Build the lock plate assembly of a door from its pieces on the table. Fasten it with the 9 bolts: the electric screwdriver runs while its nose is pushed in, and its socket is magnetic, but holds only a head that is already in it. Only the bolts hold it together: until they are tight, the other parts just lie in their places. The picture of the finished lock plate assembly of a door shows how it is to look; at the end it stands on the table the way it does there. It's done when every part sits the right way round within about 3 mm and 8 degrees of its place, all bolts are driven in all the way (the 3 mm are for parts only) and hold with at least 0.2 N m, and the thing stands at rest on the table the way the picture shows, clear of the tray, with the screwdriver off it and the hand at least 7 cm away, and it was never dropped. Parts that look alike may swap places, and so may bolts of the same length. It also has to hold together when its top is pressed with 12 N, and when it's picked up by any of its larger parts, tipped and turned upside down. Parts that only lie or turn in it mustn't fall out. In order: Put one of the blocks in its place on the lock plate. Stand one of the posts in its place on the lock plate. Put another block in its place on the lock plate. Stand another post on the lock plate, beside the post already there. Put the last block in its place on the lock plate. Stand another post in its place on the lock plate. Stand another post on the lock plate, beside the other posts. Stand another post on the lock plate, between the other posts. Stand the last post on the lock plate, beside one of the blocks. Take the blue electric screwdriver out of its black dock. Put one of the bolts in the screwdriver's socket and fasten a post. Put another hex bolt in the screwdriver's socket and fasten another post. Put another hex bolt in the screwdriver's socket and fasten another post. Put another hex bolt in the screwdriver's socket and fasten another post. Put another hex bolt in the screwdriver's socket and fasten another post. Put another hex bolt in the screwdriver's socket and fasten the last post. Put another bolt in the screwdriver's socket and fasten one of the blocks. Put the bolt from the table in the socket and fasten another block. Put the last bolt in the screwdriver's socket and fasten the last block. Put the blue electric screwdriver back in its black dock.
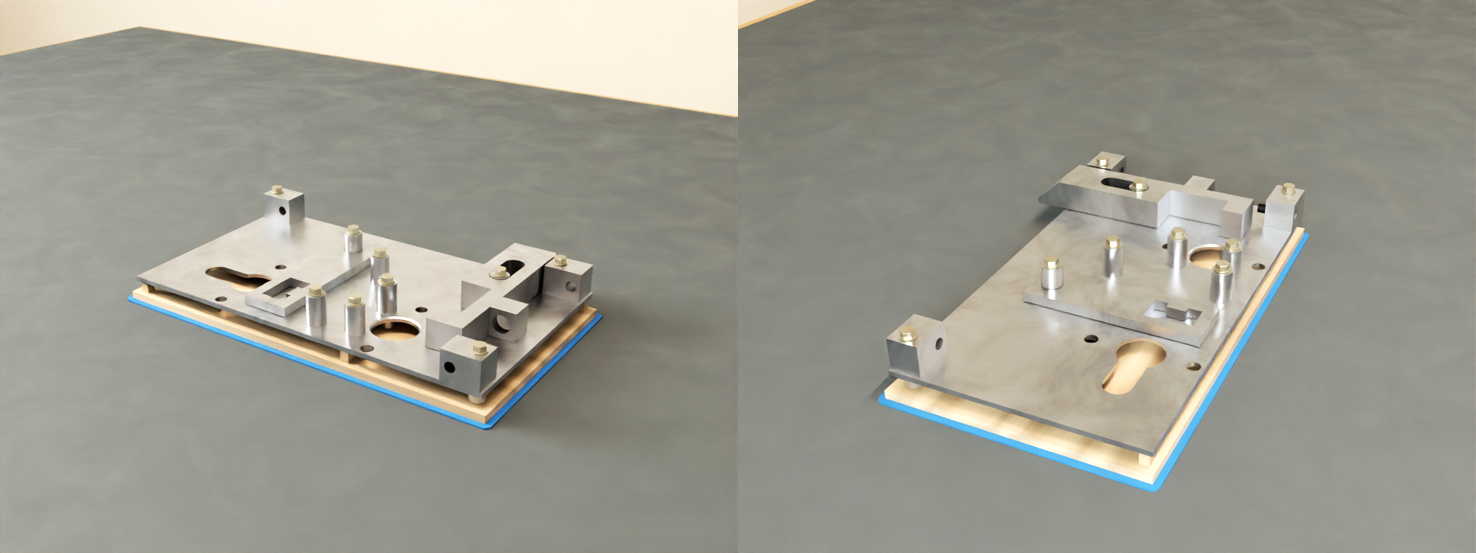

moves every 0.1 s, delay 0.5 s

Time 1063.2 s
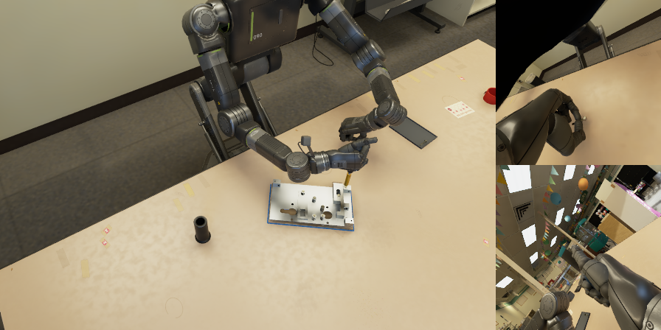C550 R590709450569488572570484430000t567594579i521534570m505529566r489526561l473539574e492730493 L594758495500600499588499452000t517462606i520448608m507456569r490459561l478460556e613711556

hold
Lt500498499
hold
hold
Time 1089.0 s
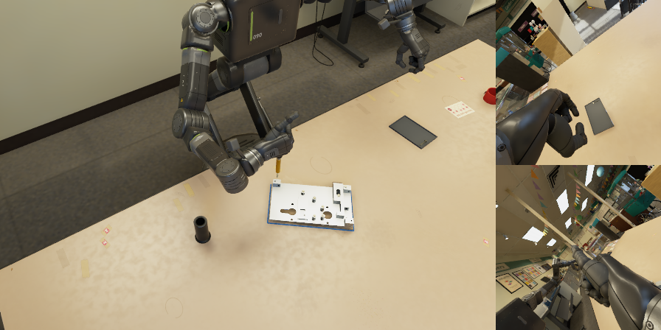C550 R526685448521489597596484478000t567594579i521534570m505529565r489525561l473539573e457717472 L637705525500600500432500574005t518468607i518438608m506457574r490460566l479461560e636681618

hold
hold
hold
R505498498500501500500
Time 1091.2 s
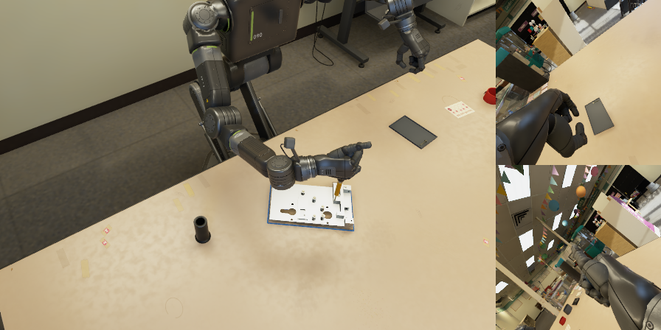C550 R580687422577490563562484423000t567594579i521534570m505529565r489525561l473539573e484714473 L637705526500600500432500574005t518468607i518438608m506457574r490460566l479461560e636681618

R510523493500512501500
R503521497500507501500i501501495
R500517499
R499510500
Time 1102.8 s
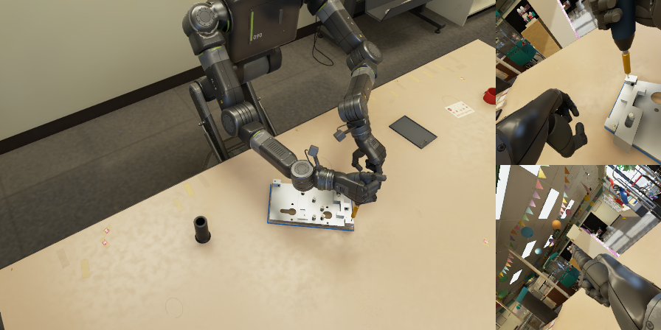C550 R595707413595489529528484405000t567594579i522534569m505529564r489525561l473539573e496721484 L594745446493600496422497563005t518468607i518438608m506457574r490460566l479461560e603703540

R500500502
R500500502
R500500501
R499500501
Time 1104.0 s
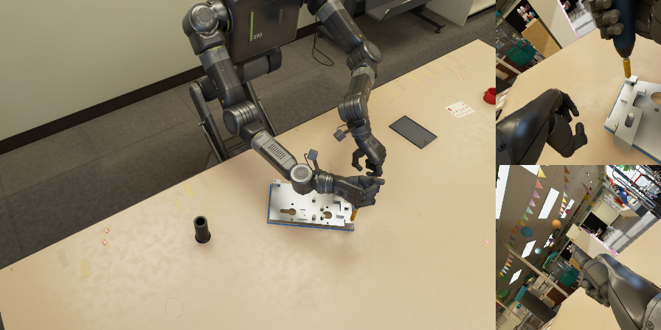C550 R595710413595490530528484405000t567594579i522534569m505529564r489525560l473539573e497721485 L594744446493600496422497563005t518468607i518438608m506457574r490460566l479461560e603703540

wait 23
R499498501
hold
R500497501
R500497502
hold
R499497503
hold
R499498502
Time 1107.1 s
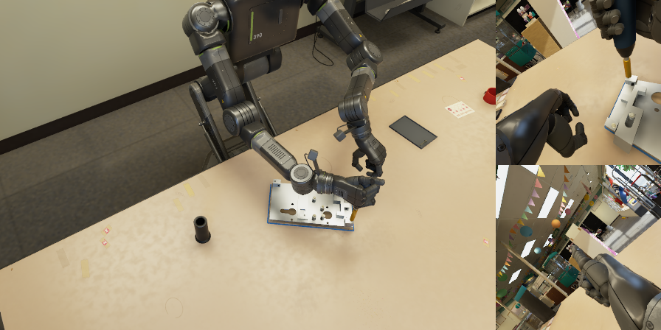C550 R595711413595490529528485405000t567594579i522534569m505529564r489525560l473539573e497721485 L595745446493600496422497563005t518468607i518438608m506457574r490460566l479461560e603703540

R498499501
R499500500
hold
R501499500
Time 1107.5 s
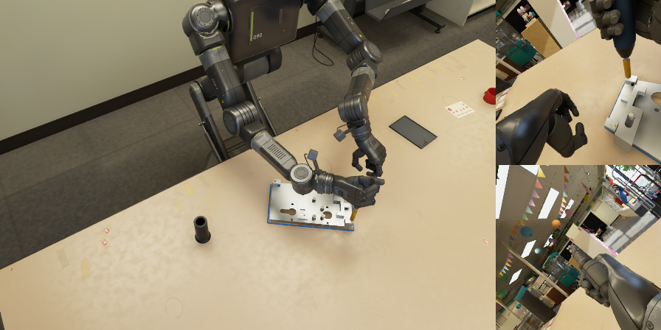C550 R594711413595490529528484405000t567594579i522534569m505529564r489525560l473539573e497722485 L594744446493600496422497563005t518468607i518438608m506457574r490460566l479461560e603703540

R501499500
R501499501
R501499502
R500499503
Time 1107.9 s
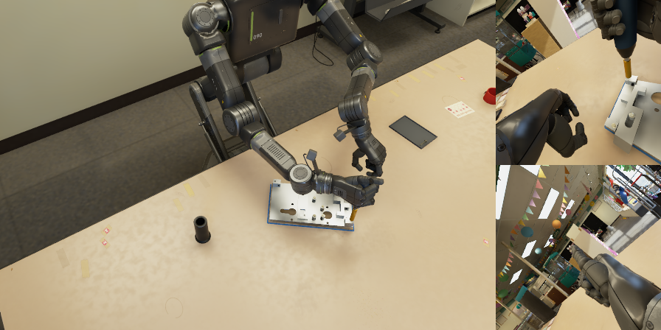C550 R594711413595489530528484405000t567594579i522534569m505529564r489525560l473539573e497721485 L594744446493600496422497563005t518468607i518438608m506457574r490460566l479461560e603703540

hold
R499499501
hold
R499498501
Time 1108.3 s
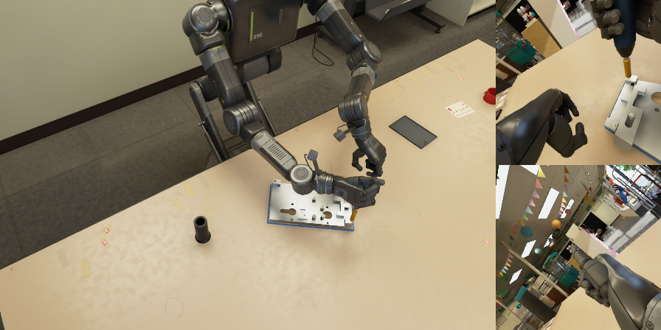C550 R595711413595490529528484405000t567594579i522534569m505529564r489525560l473539573e497721485 L595744446493600496422497563005t518468607i518438608m506457574r490460566l479461560e603703540

hold
hold
hold
hold
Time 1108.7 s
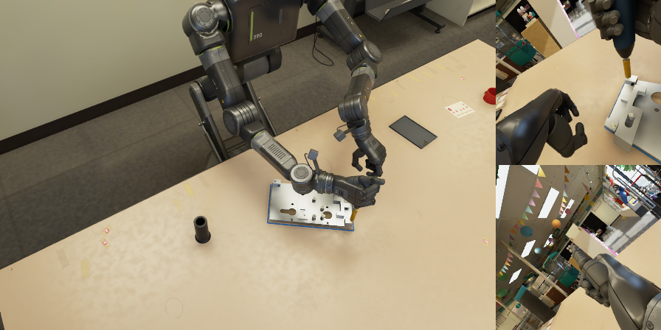C550 R595711413595490530528484405000t567594579i522534569m505529564r489525560l473539573e497721485 L594744446493600496422497563005t518468607i518438608m506457574r490460566l479461560e603703540

Re519500512
hold
hold
hold
hold
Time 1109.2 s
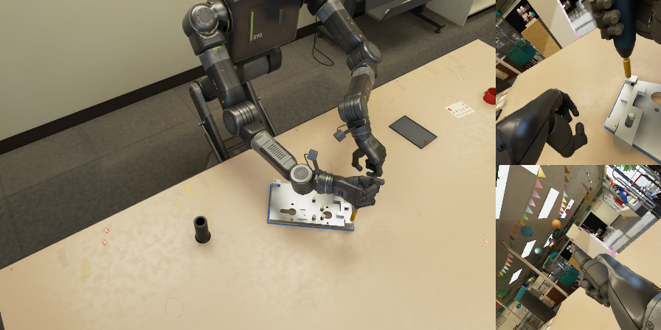C550 R595711413595490530528484405000t567594579i522534569m505529564r489525560l473539573e497721485 L594744446493600496422497563005t518468607i518438608m506457574r490460566l479461560e603703540

hold
hold
hold
hold
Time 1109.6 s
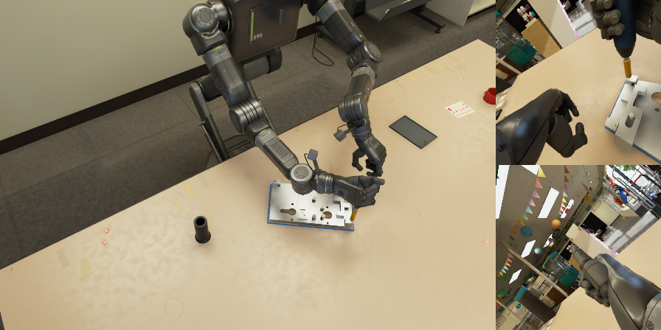C550 R595711413595490530528484405000t567594579i522534569m505529564r489525560l473539573e502722488 L595744446493600496422497563005t518468607i518438608m506457574r490460566l479461560e603703540

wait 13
R499501501
R499502501
R500504501
R500504501
hold
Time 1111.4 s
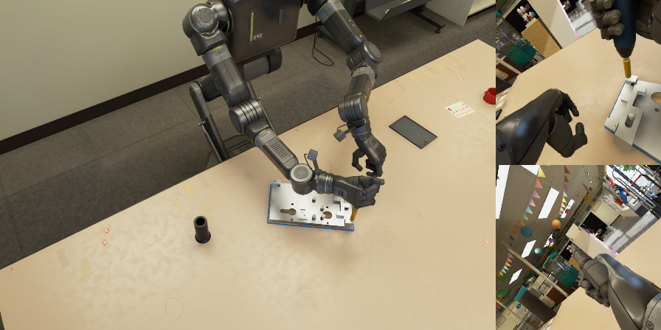C550 R595711413595490530528484405000t567594579i522534569m505529564r489525560l473539573e502722488 L595745446493600496422497563005t518468607i518438608m506457574r490460566l479461560e603703540

R499504501
hold
R499504501
R499504501
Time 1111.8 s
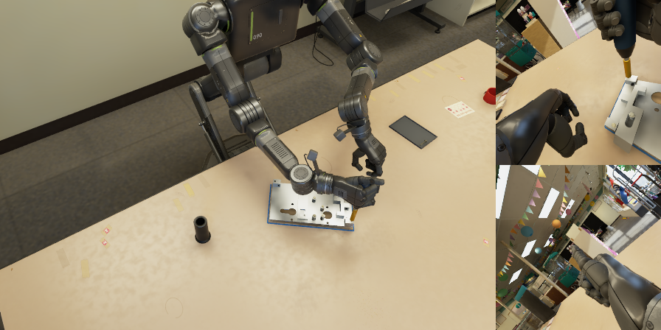C550 R595711413595490530528484405000t567594579i522534569m505529564r489525560l473539573e502721488 L594744446493600496422497563005t518468607i518438608m506457574r490460566l479461560e603703540

R499504501
hold
R499504501
hold
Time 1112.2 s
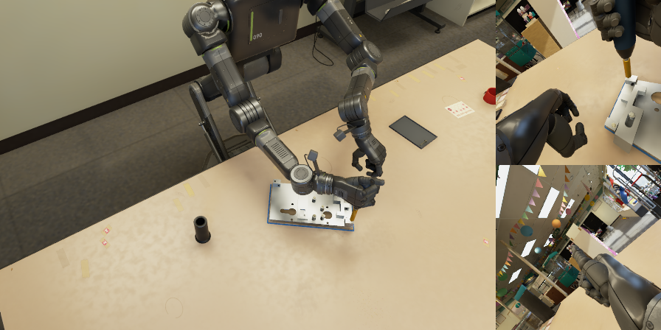C550 R595712413595491530528484405000t567594579i522534569m505529564r489525560l473539573e502721488 L595744446493600496422497563005t518468607i518438608m506457574r490460566l479461560e603703540

R498505501
hold
hold
hold
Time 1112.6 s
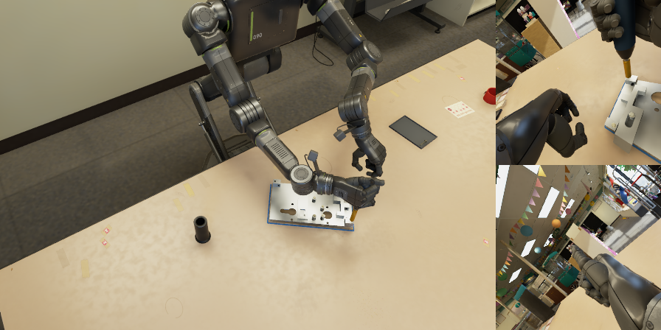C550 R595712413595491530528484405000t567594579i522534569m505529564r489525560l473539573e502721488 L595744446493600496422497563005t518468607i518438608m506457574r490460566l479461560e603703540

R499505501
hold
hold
hold
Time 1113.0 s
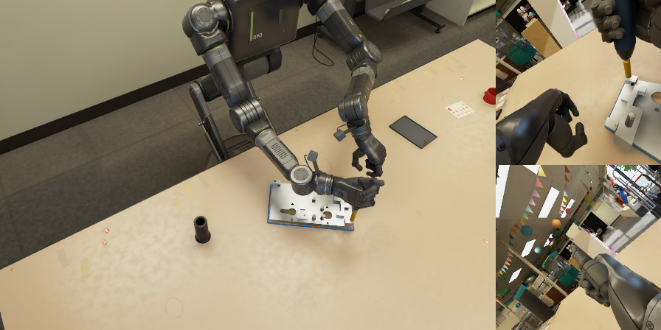C550 R595712413595491530528484405000t567594579i522534569m505529564r489525560l473539573e502721488 L595744446493600496422497563005t518468607i518438608m506457574r490460566l479461560e603703539

R498505501
hold
hold
hold
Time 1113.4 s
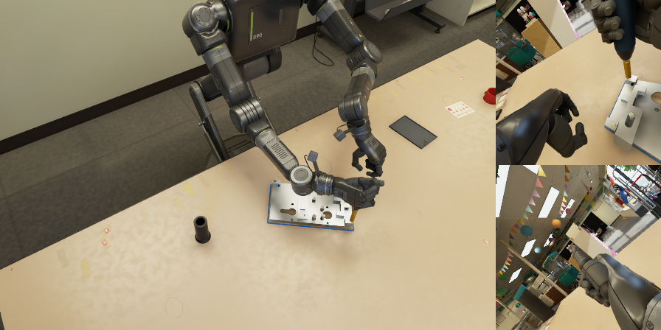C550 R595712413595491530528484405000t567594579i522534569m505529564r489525560l473539573e502721488 L594744446493600496422497563005t518468607i518438608m506457574r490460566l479461560e603703539

R499505501
hold
hold
hold
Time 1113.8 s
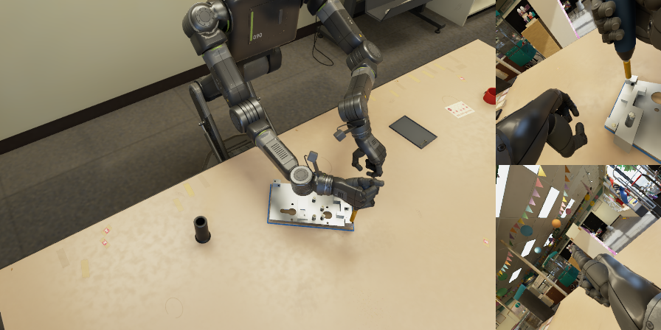C550 R595713413595491530528484405000t567594579i522534569m505529564r489525560l473539573e502721488 L595744446493600496422497563005t518468607i518438608m506457574r490460566l479461560e603703539

R498505501
hold
hold
R499505501
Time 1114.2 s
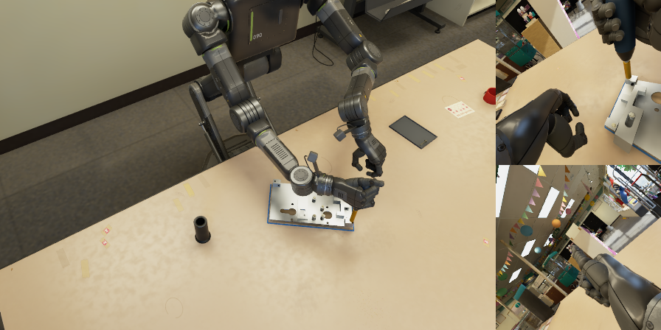C550 R595713413595491530528484405000t567594579i522534569m505529564r489525560l473539573e502721488 L594744446493600496422497563005t518468607i518438608m506457574r490460566l479461560e603703539

hold
hold
Ri500500495r499503494
hold
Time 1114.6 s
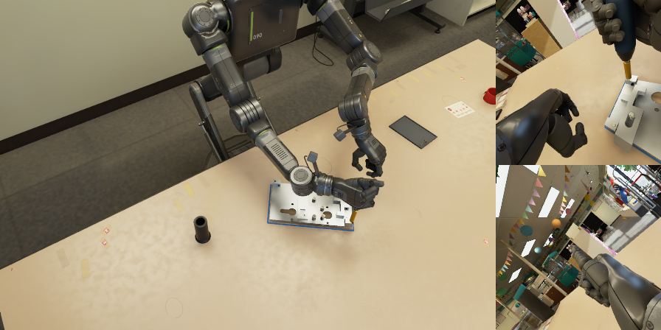C550 R595713413595491530528484405000t567594579i522534569m505529564r489525560l473539573e502721488 L595744446493600496422497563005t518468607i518438608m506457574r490460566l479461560e603703539

hold
Re517496510
hold
hold
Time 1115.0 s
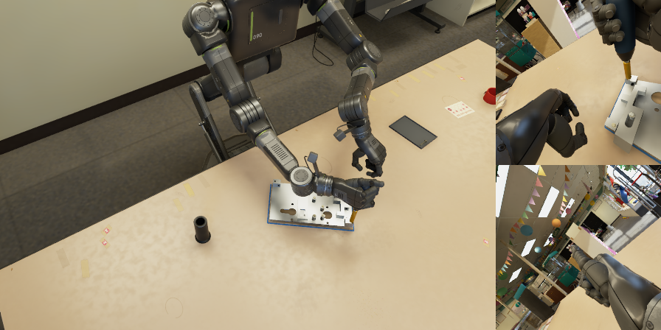C550 R595713413595491530528484405000t567594579i522533569m505529564r489525560l473539573e502721488 L595744446493600496422497563005t518468607i518438608m506457574r490460566l479461560e603703539

R498501501
R498498501
R498496501e496502499
R499495501
R499492501e495501497
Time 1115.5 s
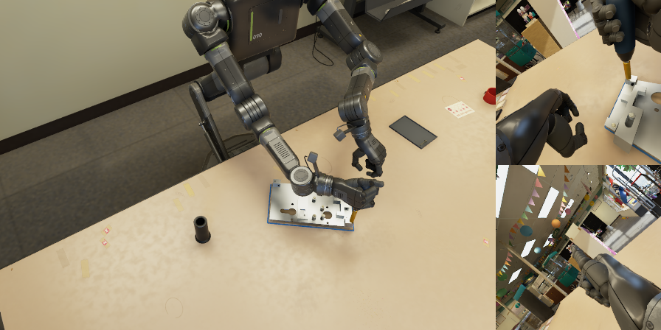C550 R595713413595491530528484405000t567594579i522533569m505529564r489525560l473539573e506720490 L595744446493600496422497563005t518468607i518438608m506457574r490460566l479461560e603703539

R499490502
R499490502
hold
hold
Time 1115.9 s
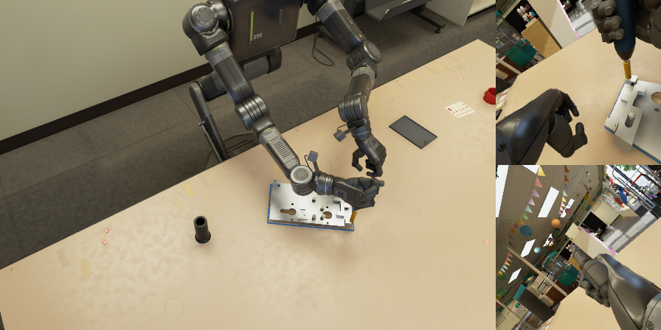C550 R595712413595491530528484405000t567594579i522533569m505529564r489525560l473539573e505720490 L595745446493600496422497563005t518468607i518438608m506457574r490460566l479461560e603703540

hold
hold
hold
hold
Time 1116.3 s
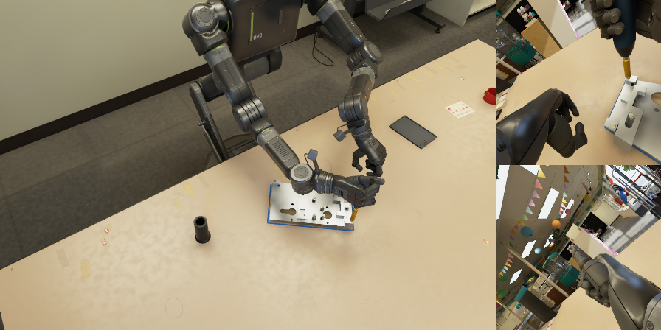C550 R594710413595490529528485405000t567594579i522533569m505529564r489525560l473539573e504721490 L594744446493600496422497563005t518468607i518438608m506457574r490460566l479461560e603703540

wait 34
R499496504 L502499503
R498493510499498500500e492506500 L509499507
R498489518498496499500e486510500 L516499512500501500500
R497485526498494498500e482512501 L522499517
R496481533498491497500 L527498521500502500500
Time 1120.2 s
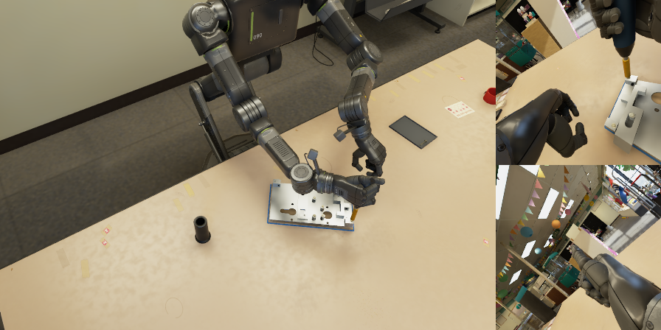C550 R595710413595489529528485405000t567594579i522533569m505529564r489525560l473539573e504721490 L595745446493600496422497563005t518468607i518438608m506457574r490460566l479461560e603703540

R493479539497489496500e484513505 L534498525501502499500
R491479543497487495500e482512503 L538499528501502499500
R489480546497484494500e479509499 L540499530501503499500
R488482545497482492500e484506499 L540499531500504500500
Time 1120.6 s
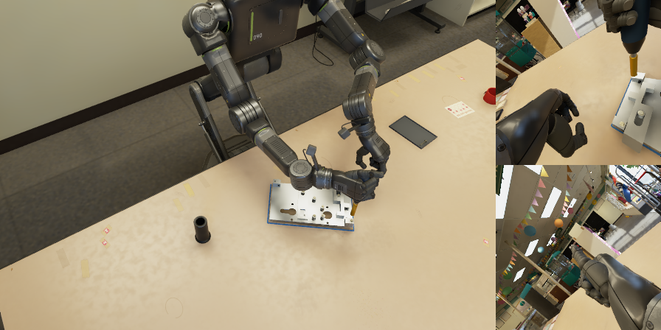C550 R594707418594489533531483406000t567594579i522533569m505529564r489525560l473539573e501724490 L599745449493600496423497563005t518468607i518438608m506457574r490460566l479461560e606704542

R486486541496481492500 L539500532500504499500
R485490536497482492500e492502498 L539501531501504499500
R484492533497482492500 L539501531501504499500
R484495530498481492500e498499498 L539502530501505499500e517491534
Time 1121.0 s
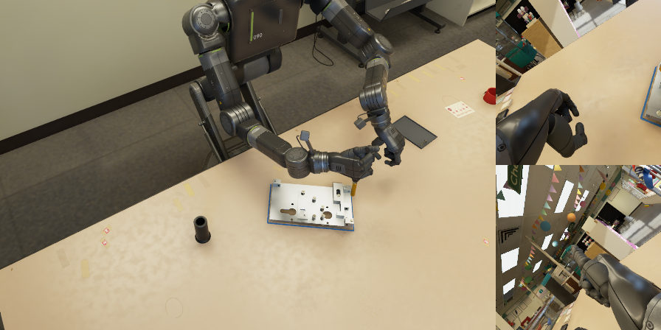C550 R590698437584483551547477415000t567594579i522533569m505529564r489525560l473539573e491731493 L616745461494600497425498566005t518468607i518438608m506457574r490460566l479461560e618704556

R484495527499481492500 L539504531501506499500
R485497525499482492500 L539505530500506498500
R485498523499482491500 L538507529500506498500
R485499522500481491500 L535509527501506498500
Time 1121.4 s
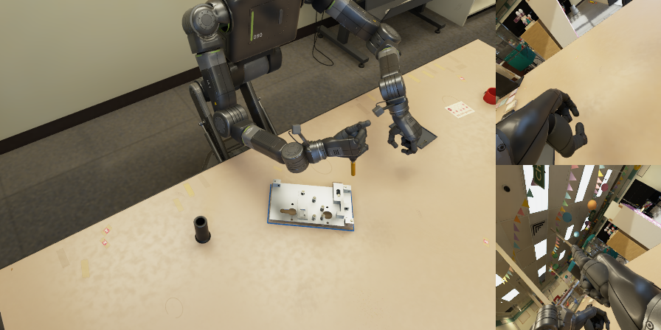C550 R584694454566477571564467430000t567594579i522533569m505529564r489525560l473539573e487733493 L633745474495600498429498571005t518468607i518438608m506457574r490460566l479461560e627703572

R486499520500481492500 L532511524501506499500
R487501519500482492500 L525514519500505499500
R487501519501482492500 L517519513500504498500
R489503521501481492500 L508521507
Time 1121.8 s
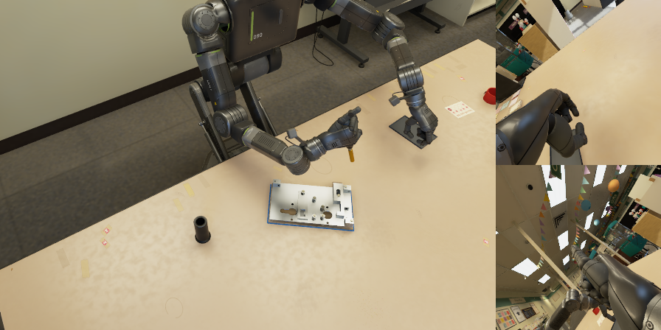C550 R577693466543471586575459449000t567594579i522533569m505529564r489525560l473539573e488732494 L650748487497600499436499577005t518468607i518438608m506457574r490460566l479461560e632700585

R490504523501481492500e513494500 L503520504500501499500
R492505527502482493500e509496500 L500515501
R494506533502484494500e503500502 L499506500
R497507537501487495500e501503506 L499500500500500500500
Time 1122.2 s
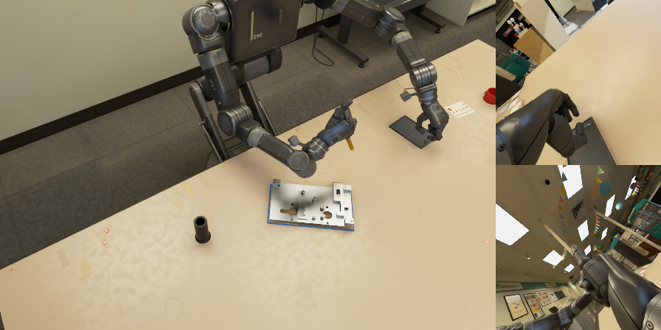C550 R571694474515466593581451469000t567594579i522533569m505528564r489525560l473539573e493731494 L661755495499600500442499581005t518468607i518438608m506457574r490460566l479461560e633700592

R499506535501492496500e499506508
R500505531500496498500
R500503524500498499500e497506508
R500501517
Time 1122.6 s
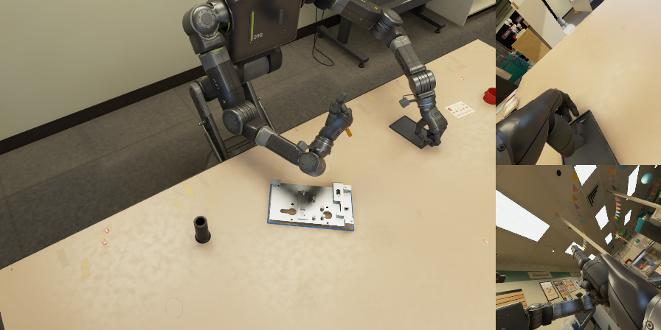C550 R568696484491463592582444486000t567594579i522533569m505528564r489525560l473539573e496730494 L662761496500600500442499582005t518468607i518438608m506457574r490460566l479461560e632702592

hold
Re499500497
R498498500
R498498500499500499500
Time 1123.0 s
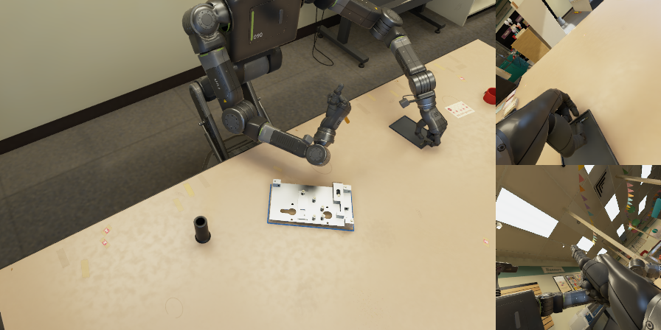C550 R567699499479462590580441494000t567594579i522533569m505528564r489525560l473539573e494733499 L662761496499600500442499582005t518468607i518438608m506457574r490460566l479461560e632702592

hold
hold
hold
hold
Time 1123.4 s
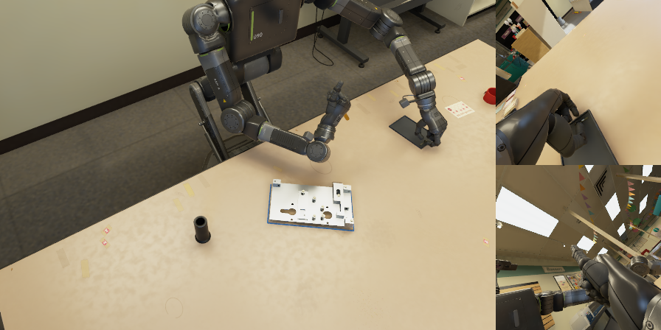C550 R568699501479462590580441494000t567594579i522533569m505528564r489525560l473539573e494734500 L662762496499600500442499582005t518468607i518438608m506457574r490460566l479461560e632702592

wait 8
L498499501500501500500
L498501502
L499503502500502499500
L499504501
L499504501500500500500
L498503500
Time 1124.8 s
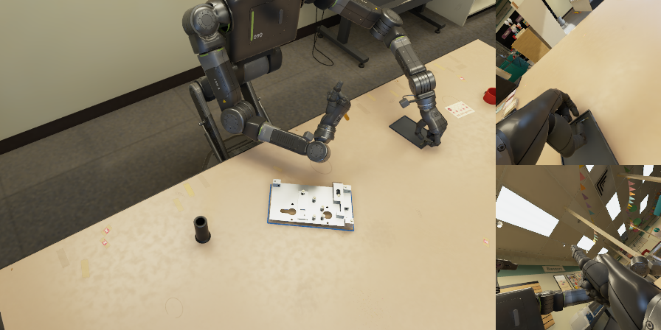C550 R568699501479463590580441494000t567594579i522533569m505528564r489525560l473539573e494734499 L662761496499600500443499582005t518468607i518438608m506457574r490460566l479461560e632702592

L498503501
L497502502i500499500
L497501502
L497501503
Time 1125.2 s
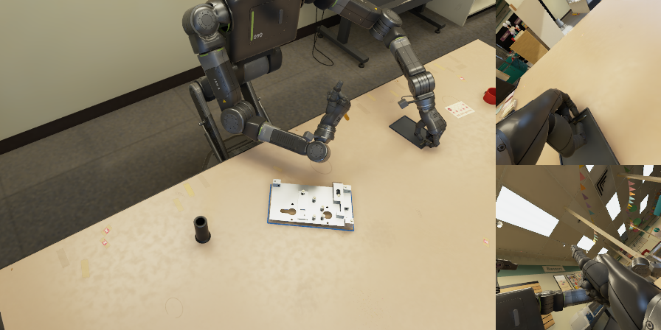C550 R568699501479463590580441494000t567594579i522533569m505528564r489525560l473539573e494734499 L662763496500600500444500583005t518468607i518439608m506457574r490460566l479461560e632703592

L496500503i500500501
L496501504
L495501505
L495502506
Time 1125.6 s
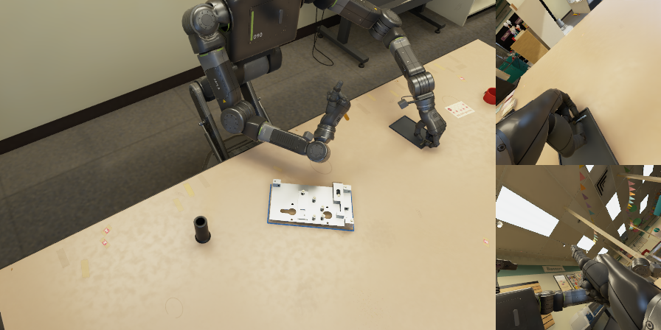C550 R568699501479463590580441494000t567594579i522533569m505528564r489525560l473539573e494733499 L662763496500600500444500583005t518467607i518438607m506457574r490460566l479461560e632703593

L495502507i500501502
L496500506
L496500504
L497500500i499500500
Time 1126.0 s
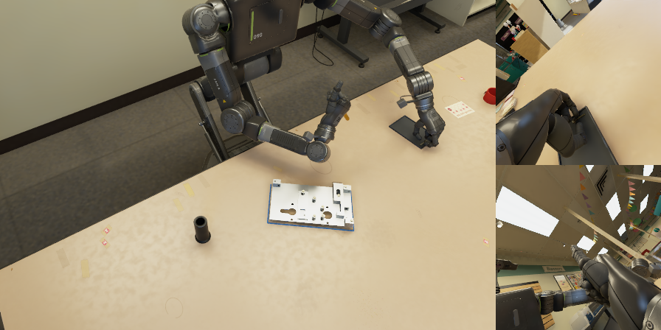C550 R568699501478463590580440494000t567594579i522533569m505528564r489525560l473539573e494733499 L662763497500600500444500583005t518467607i518438607m506457574r490460566l479461560e632703593

L498500498
hold
Li500499500
hold
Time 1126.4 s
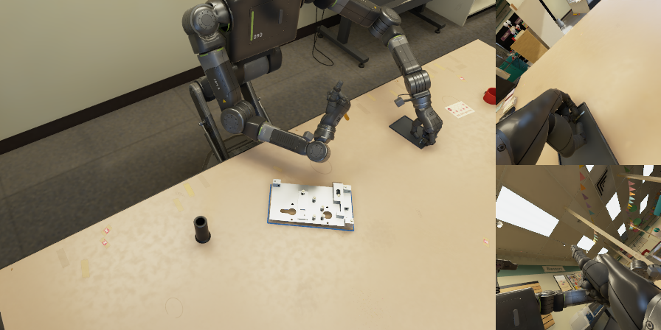C550 R568699501479463590580441494000t567594579i522533569m505528564r489525560l473539573e494734499 L660764499500600500444500583005t518468607i518438609m506457574r490460566l479461560e632703596

Lt500495500i501505500
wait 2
Li501506500
hold
Lt500499500i501505499
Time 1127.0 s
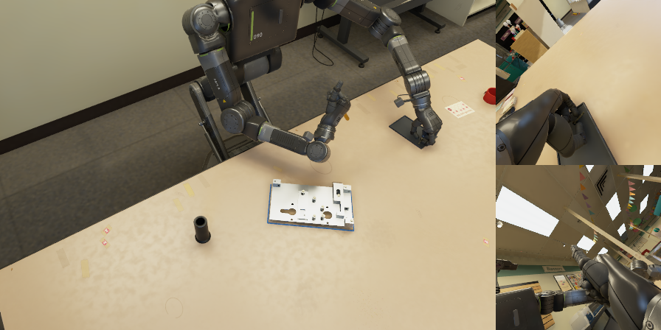C550 R568699501479463590580441494000t567594579i522533569m505528564r489525560l473539573e494733499 L660764499500600500444500583004t518467607i518439608m506457574r490460566l479461560e632703595

Lt500498500i500501500
Lt500500499i500502499m500500499r500500499l500500499
Lm500500497r500500498l500500498
Lt500499499i500504499r500500497l500500497
